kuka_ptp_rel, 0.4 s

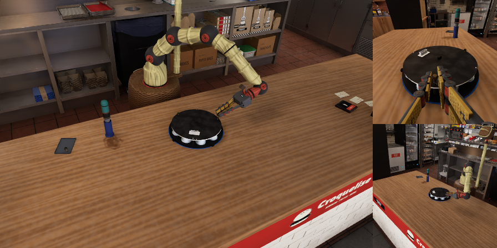R joints -35 43 23 64 -53 99 -40, 634 152 87, 3 -94 -35, -100 -3 0, 13. Torso joints 30. Base. Camera 1682 -622 988, -70 37 -61, 45 89 3

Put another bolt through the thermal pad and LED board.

PTP_REL {A1 0.21, A2 0.87, A3 -0.25, A4 -0.42, A5 0.64, A6 0.17, A7 -2.08}
GRIP(0.0)
